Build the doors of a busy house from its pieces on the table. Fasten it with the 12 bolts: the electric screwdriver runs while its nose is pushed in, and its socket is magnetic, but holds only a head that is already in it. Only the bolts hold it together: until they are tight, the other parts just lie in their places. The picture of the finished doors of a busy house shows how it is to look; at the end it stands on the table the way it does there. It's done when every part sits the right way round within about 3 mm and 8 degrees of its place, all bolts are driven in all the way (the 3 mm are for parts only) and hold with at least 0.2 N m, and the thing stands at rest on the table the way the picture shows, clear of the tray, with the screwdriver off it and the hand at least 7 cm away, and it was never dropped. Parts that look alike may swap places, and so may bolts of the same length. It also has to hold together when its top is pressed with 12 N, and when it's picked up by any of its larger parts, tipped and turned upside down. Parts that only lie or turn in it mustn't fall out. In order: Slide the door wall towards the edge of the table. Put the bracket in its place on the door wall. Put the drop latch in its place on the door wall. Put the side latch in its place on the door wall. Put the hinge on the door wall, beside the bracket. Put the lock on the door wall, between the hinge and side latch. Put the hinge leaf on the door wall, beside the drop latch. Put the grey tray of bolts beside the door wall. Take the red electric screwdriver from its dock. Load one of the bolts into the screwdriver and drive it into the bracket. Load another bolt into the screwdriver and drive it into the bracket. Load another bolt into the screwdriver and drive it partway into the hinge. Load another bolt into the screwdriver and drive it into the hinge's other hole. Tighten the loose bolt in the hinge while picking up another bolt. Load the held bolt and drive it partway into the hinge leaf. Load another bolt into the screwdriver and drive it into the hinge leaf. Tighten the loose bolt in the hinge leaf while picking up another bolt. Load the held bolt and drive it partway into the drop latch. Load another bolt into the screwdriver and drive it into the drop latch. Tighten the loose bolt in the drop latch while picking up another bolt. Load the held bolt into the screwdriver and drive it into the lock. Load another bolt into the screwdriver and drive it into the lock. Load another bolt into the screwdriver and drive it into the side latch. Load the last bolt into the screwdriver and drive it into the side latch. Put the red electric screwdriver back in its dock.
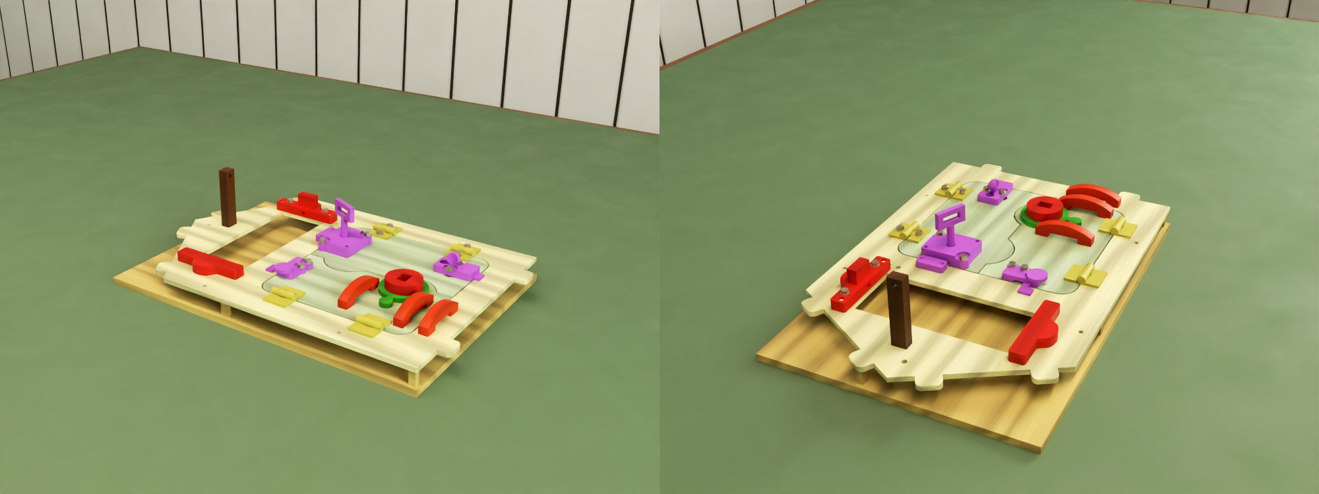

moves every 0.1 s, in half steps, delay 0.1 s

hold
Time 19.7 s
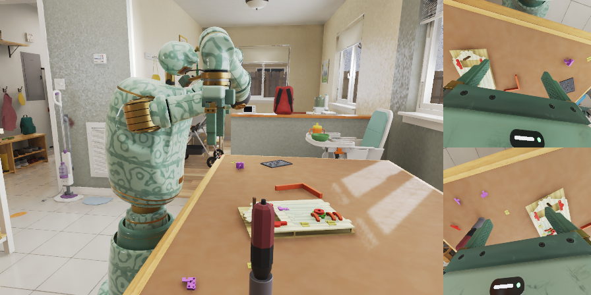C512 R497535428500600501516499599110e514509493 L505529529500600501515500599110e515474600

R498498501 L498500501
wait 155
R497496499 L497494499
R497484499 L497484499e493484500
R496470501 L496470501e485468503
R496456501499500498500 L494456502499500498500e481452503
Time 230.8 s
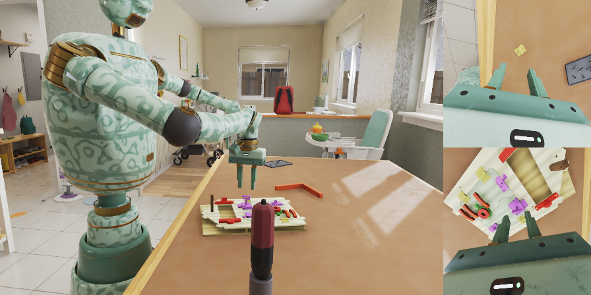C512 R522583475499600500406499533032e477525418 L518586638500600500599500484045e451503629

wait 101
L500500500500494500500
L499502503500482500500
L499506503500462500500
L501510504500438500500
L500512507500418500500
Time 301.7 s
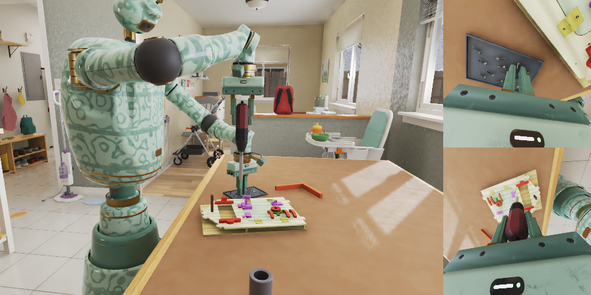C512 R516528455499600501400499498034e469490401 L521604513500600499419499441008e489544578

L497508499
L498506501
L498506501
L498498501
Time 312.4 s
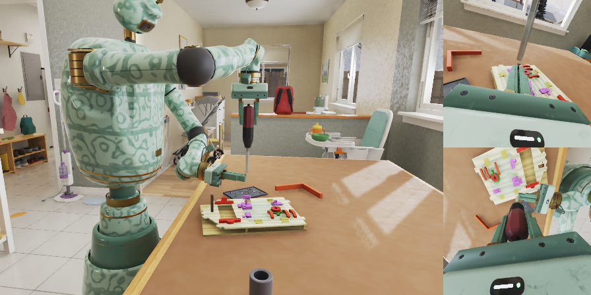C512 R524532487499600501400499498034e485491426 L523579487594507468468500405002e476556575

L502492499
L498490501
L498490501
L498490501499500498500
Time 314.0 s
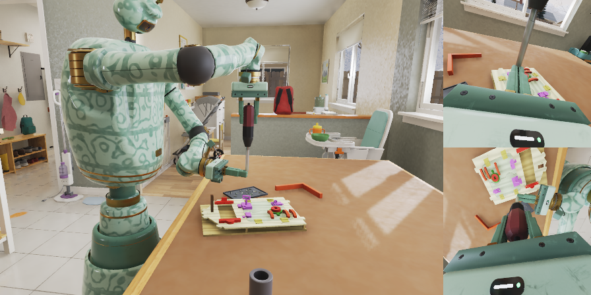C512 R524531487499600501400499498034e485490426 L523575487594507468468500405001e476556575

hold
hold
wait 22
L500496500499500498515
hold
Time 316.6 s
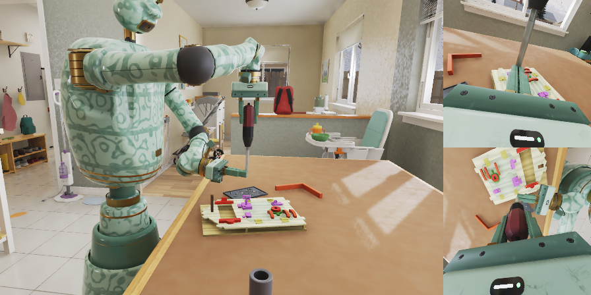C512 R524531487499600501400499498034e485490426 L523576487594507468468500405005e476556575

hold
hold
R498494501 L496502501
R498488501 L492502503
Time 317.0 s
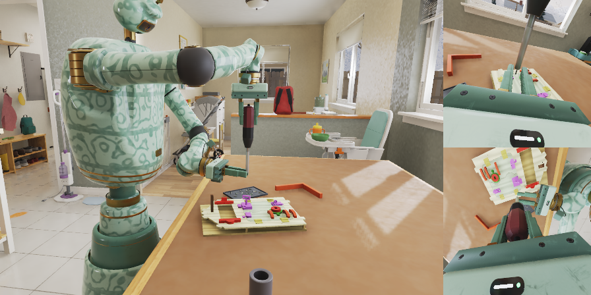C512 R524532487499600501400499498034e485491426 L523575487594506468468500405016e476555575

R498480501 L489500505499500503500
R498472501 L482500509494500506500
R498472501 L484500516481496515500
R498478501 L490502521464492529500e484508523
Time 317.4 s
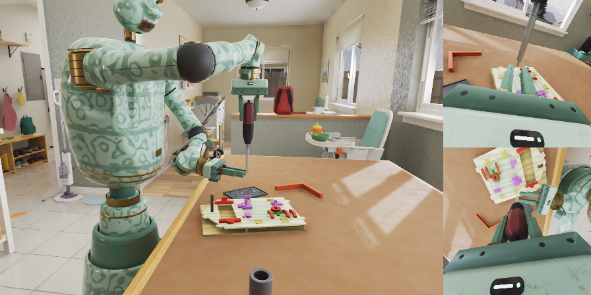C512 R524528487499600501400499498034e485489426 L521575488594509468468496405016e475556577

R490488499 L500506524447488543500
R473500496500498500500 L509508528436484552500
R451512492500494500500 L511510531432478557500
R427522489500492500500 L510508529431472558500
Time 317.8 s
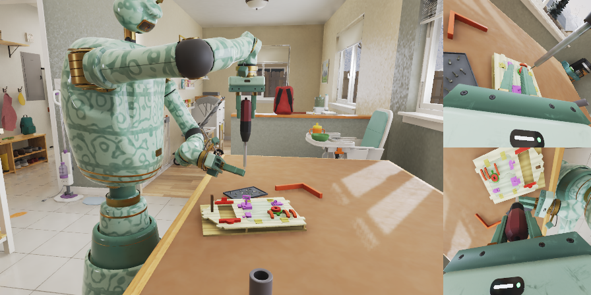C512 R520527486500600501400500497034e484487425 L522577494591527470486452413016e471558582

R415530485500490500500 L509510528432466557500e464518507
R414536483498490501500 L508510530437462557500
R428544486498492501500 L508508530439456556500
R450554490e486546478 L507508532441452556500
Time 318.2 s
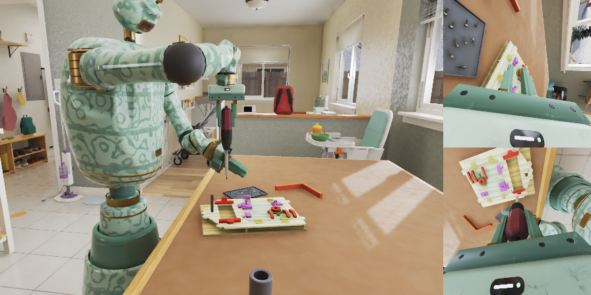C512 R502536483500600500401500490034e479492415 L524579500580553474538420453016e461563584

R471548496 L505508526457460543500e479510483
L502504513478480522500e528488510
Le565470529
R498496501 Le578458530
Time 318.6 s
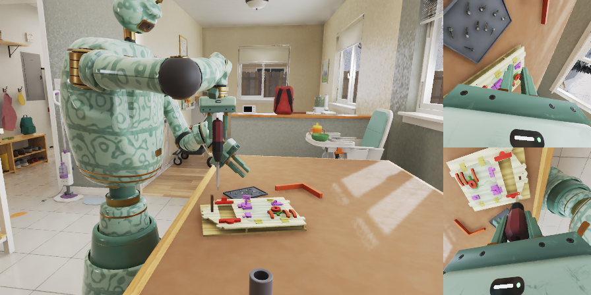C512 R499542482500600500401500490034e478498413 L525580503573564475560423479016e464562585

L500498500502500499500e577454525
Le594438526
Le589434522
Le572440510
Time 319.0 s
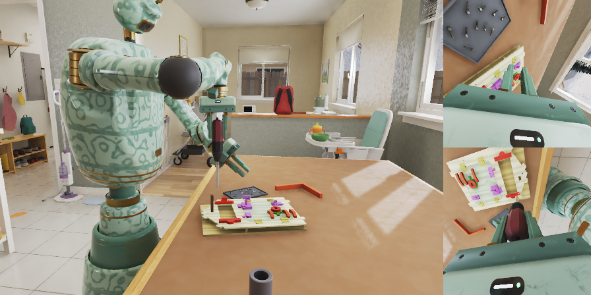C512 R499543482500600500401500490034e478498413 L525580503574563476559422478016e479552589

Le568436505
R500500500 L499500503498496504493e560438500
R500520500 L504504514481476522500e531466506
R500540500 L508508526463454542500
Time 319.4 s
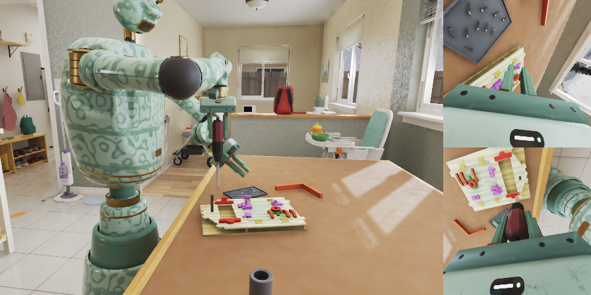C512 R499543482500600500401500489034e478498413 L525580504573564477561423481008e489542589

R498540501 L507508532454440550500
R498526501 L507508532455434552500e479518509
R498512501 L507508532461428550500
L506506530465426548500
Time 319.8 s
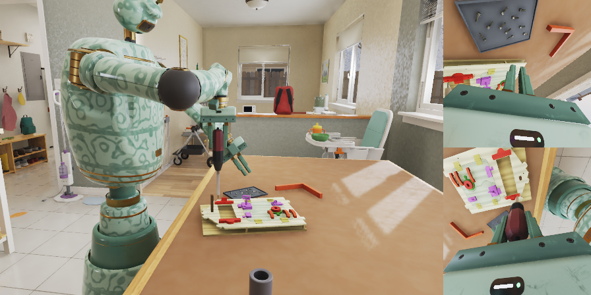C512 R499551483500600500401500490034e477504413 L527582510556581482581452534008e487544592

L506506530470424544500e491514489
L505506533474422544500
L506506534478418543500
L506504534485416542500
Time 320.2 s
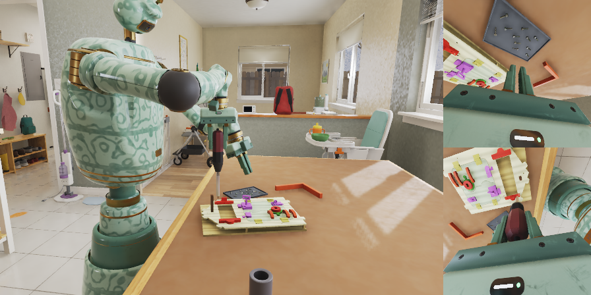C512 R499551483500600500401500490034e477505413 L528583517534593489558488581008e485547590

L505504533490414538500
L505504533494416538500
L506510534498422533500
L509520535502432528500
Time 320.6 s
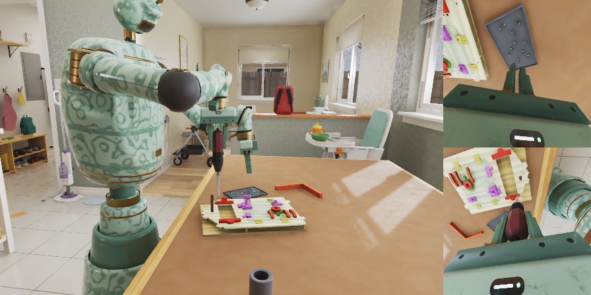C512 R499551483500600500401500490034e477505413 L530585524511599496502504600008e486546587

L510538532503452519500
L508552526502472511500
L503558519502488503500
L503554512
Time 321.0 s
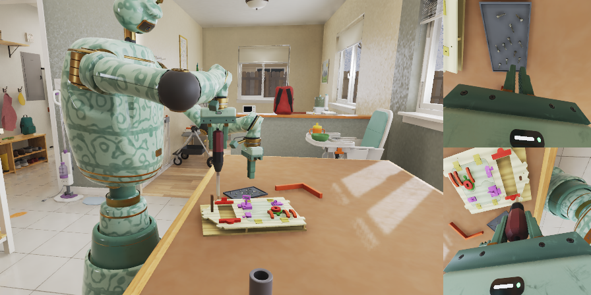C512 R499551483500600500401500489034e477505413 L532594530499600500471500596008e487546586

L502542506
L500526500
L499512498
hold
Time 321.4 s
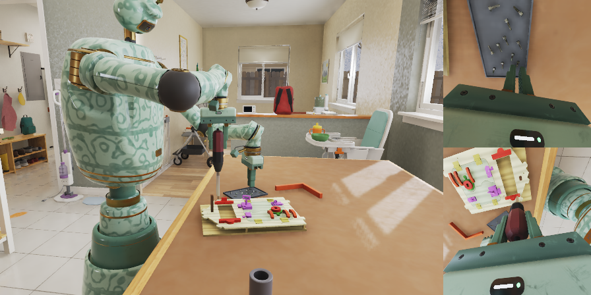C512 R499551483500600500401500490034e477505413 L532601531499600500471500596008e484548585

hold
hold
hold
hold
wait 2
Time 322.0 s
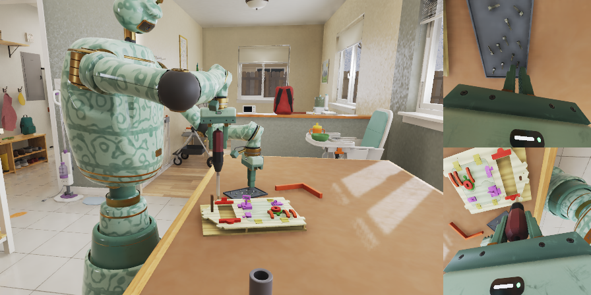C512 R499551483500600500401500490034e477505413 L532602531499600500471500596008e484549585

hold
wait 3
R499500498
R498504497
R496508498
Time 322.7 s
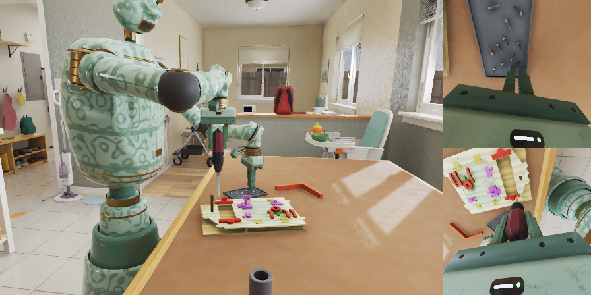C512 R499552482500600500401500489034e477505413 L532602531499600500471500596008e484549585

R497510499
R498510501
R500508500
R500506500
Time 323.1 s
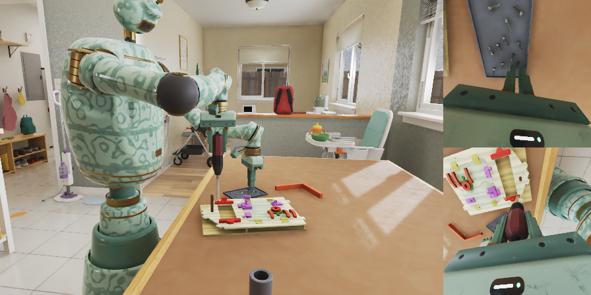C512 R499554482500600500401500489034e477507413 L532602531499600500471500596008e484549585

R499504498
R498496501
hold
hold
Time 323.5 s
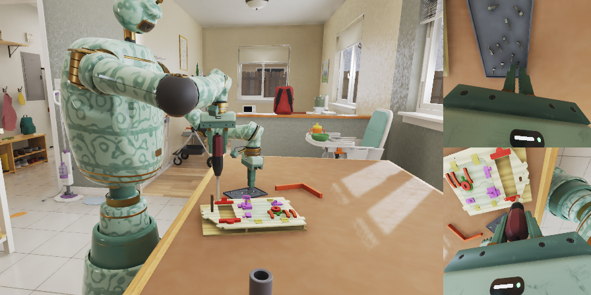C512 R499555482500600500401500489034e476507413 L532602531499600500471500596008e484548585

hold
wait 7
R499498498
R499502498
R497506499
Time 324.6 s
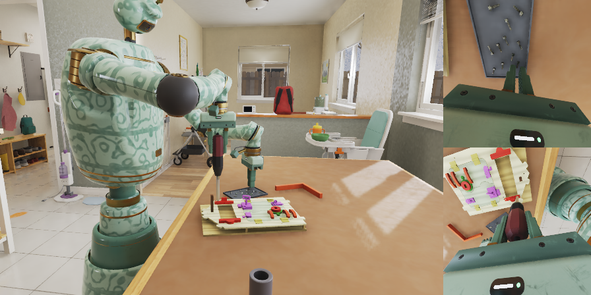C512 R499555482500600500401500489034e476507413 L532602531499600500471500596008e484549585

R498510501
hold
hold
hold
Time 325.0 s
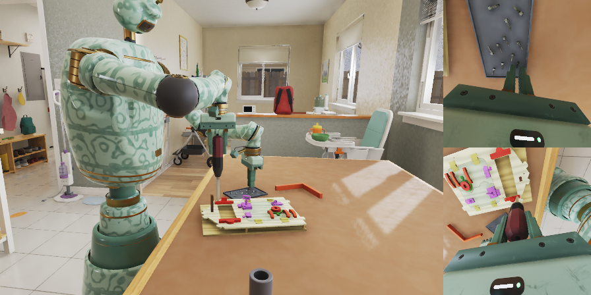C512 R499556482500600500401500490034e476508413 L532602531499600500471500596008e484548585

R499506498
hold
hold
R497506499
